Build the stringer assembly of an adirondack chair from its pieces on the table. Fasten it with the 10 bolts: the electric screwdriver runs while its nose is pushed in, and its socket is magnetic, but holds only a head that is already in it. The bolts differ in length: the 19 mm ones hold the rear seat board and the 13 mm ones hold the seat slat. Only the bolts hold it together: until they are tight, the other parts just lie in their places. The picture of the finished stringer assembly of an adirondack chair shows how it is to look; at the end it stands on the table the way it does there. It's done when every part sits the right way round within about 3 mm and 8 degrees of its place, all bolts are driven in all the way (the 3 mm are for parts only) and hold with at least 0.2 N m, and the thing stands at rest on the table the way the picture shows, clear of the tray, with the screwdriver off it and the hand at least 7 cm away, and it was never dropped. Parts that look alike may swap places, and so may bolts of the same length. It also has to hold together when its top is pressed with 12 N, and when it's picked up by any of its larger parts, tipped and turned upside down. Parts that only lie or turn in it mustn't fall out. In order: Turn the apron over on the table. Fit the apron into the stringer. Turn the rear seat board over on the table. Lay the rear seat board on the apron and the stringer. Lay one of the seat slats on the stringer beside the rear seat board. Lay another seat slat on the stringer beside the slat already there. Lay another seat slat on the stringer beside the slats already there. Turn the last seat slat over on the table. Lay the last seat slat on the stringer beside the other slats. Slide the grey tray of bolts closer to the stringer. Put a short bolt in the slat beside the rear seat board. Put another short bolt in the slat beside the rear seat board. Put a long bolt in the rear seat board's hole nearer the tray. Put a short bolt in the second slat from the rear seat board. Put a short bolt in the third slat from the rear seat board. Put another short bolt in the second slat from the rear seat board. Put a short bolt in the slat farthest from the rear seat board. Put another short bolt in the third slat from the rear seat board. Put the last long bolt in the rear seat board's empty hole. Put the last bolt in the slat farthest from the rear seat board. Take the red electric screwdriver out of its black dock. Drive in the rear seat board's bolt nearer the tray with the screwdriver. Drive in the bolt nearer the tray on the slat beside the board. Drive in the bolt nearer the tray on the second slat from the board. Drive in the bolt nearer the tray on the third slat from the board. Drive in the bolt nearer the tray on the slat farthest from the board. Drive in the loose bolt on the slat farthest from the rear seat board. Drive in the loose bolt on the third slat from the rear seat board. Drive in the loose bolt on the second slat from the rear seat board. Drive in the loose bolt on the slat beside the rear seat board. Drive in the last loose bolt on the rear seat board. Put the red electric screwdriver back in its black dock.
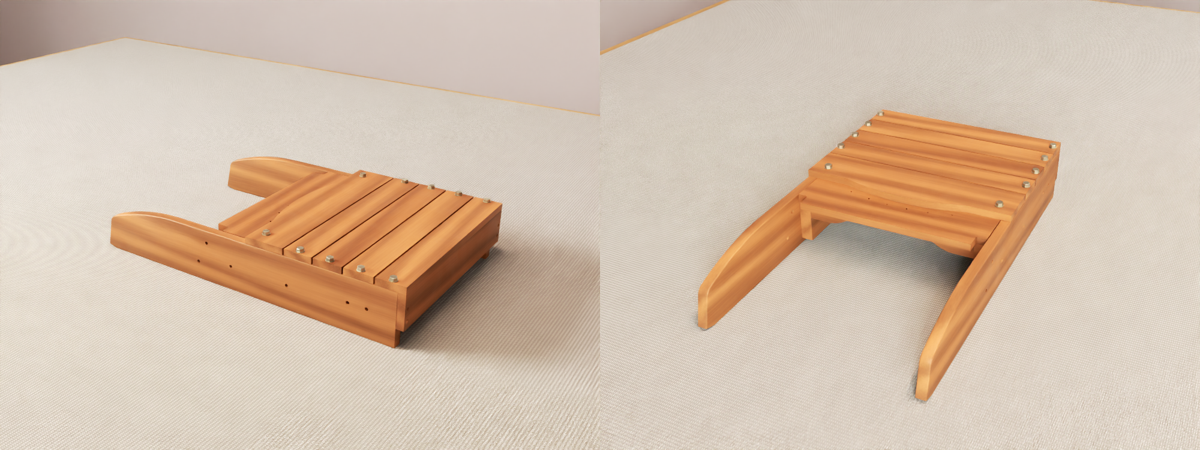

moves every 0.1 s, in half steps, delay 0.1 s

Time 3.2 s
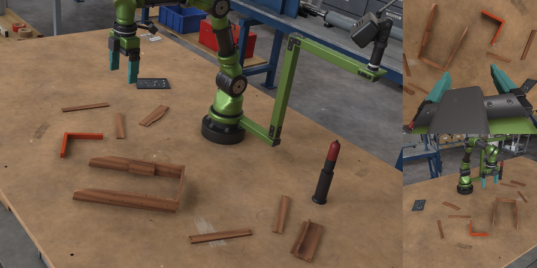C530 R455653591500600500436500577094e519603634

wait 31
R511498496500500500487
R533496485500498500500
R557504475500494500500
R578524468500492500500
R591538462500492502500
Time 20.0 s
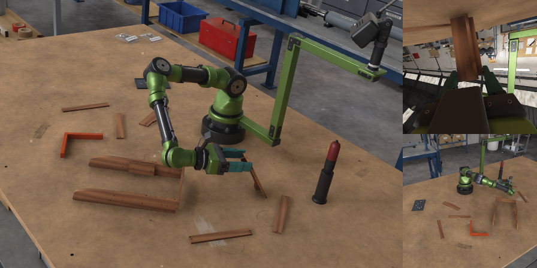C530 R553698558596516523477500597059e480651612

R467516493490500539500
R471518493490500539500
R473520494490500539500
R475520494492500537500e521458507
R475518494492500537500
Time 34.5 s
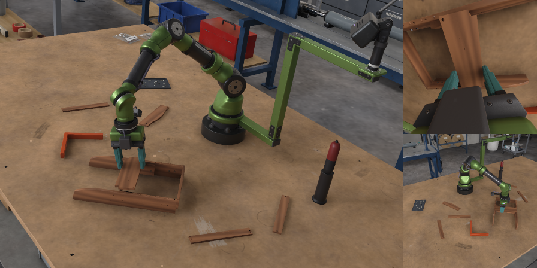C530 R468715561515599499401515506058e485628628

R502508500501500506500
R502506500500500510500
R502504500500500512500
R502502500500500512500
R502502498501500508500
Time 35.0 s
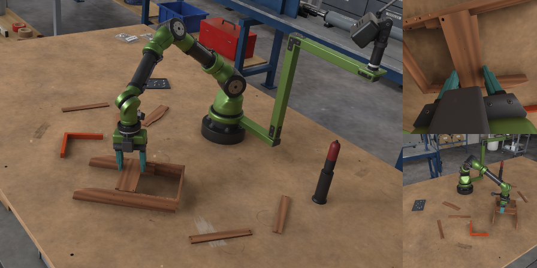C530 R468717561507600499400507506058e488626627

hold
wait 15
R500500500
R500502500
R500504500
R500504500
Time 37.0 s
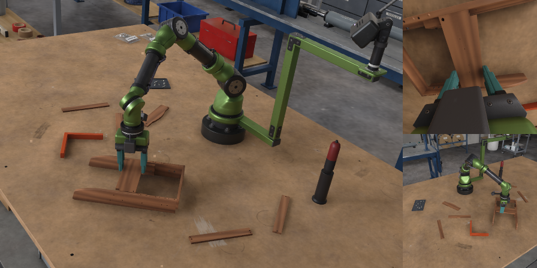C530 R469718561505600499400505506058e488625627

hold
R502504500
hold
hold
hold
hold
hold
hold
hold
hold
hold
hold
R500502500
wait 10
R500502500500500500514
R500502500500500500510
hold
hold
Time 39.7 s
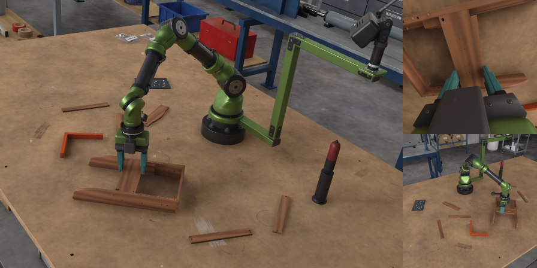C530 R469718561505600499400505506066e488625627

R500502500
hold
R500494500
R500472500500500502500e505490509
R500448500501500504500
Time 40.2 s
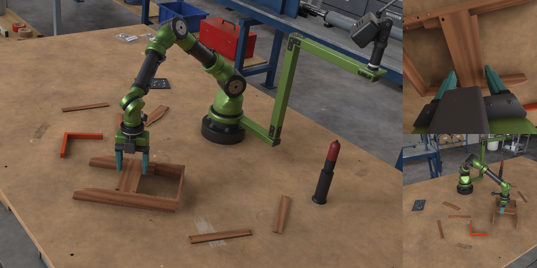C530 R468714561504600499400504506068e488625628

R500440502501500506500
R502446502501500506500
R501470504501500504500
hold
R500500500
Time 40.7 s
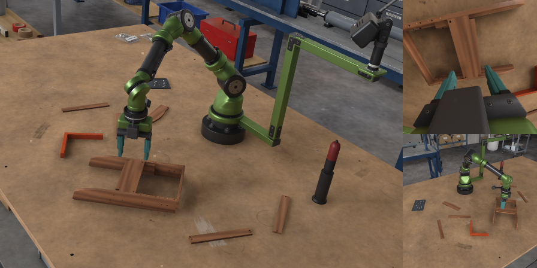C530 R469705561500600500400500506068e493619629

hold
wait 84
R500520498
R503544494
R503556494
R503552496500502500500
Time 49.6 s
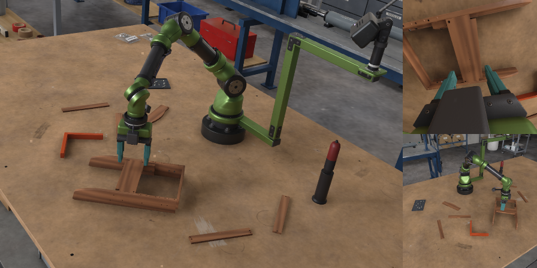C530 R469714560500600500400500506068e491622627

R500534498
R498514500
hold
hold
R498502500
R498504502500500500460
